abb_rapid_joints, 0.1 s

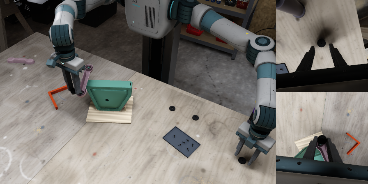R joints 102 -6 -91 35 -81 99 -138, 757 38 246, 0 0 -100, 0 -100 0, 31. L joints 93 72 -104 59 -83 80 151, 552 749 43, 0 0 -100, 26 97 0, 50. Torso joints 604. Base. Camera 1268 665 976, -61 -37 -70, -53 85 0
T_ROB_R: MoveAbsJ [102.5,-6.1,-90.7,34.9,-81.1,98.8,-138.3], vmax, fine, tool0;
T_ROB_R: g_MoveTo 31.2;
T_ROB_L: MoveAbsJ [92.7,72.3,-104.3,59.4,-83.3,80.0,151.4], vmax, fine, tool0;
T_ROB_L: g_MoveTo 49.6;
Set_torso [604.3];
Set_base [0.0,0.0,0.0];

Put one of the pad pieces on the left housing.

T_ROB_R: MoveAbsJ [102.2,-4.0,-90.5,40.2,-80.9,98.2,-135.2], vmax, fine, tool0;
T_ROB_R: g_MoveTo 0.2;
T_ROB_L: MoveAbsJ [92.7,72.3,-104.3,59.5,-83.4,80.0,151.4], vmax, fine, tool0;
